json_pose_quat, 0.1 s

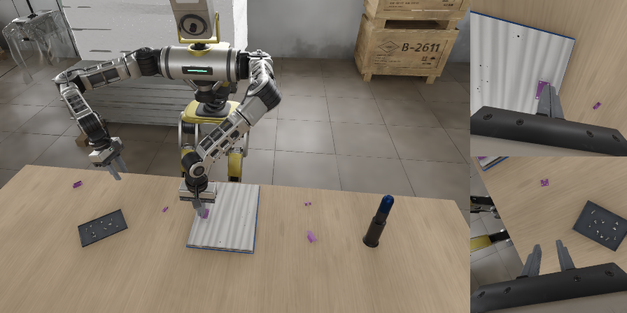R 431 -225 873, 5 25 -97, 98 -18 0, 30. L 517 88 816, 0 -1 -100, 4 -100 1, 0. Base. Camera 1143 332 1590, -76 -15 -63, -17 99 -3
{"right": {"position": [0.431, -0.225, 0.873], "rotation": [0.083, -0.760, -0.636, -0.100], "gripper": 0.030}, "left": {"position": [0.517, 0.088, 0.816], "rotation": [0.003, 1.000, 0.018, 0.000], "gripper": 0.000}, "base": [0.000, 0.000, 0.000]}

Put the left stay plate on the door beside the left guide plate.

{"right": {"position": [0.432, -0.226, 0.873]}, "left": {"position": [0.515, 0.088, 0.801]}}
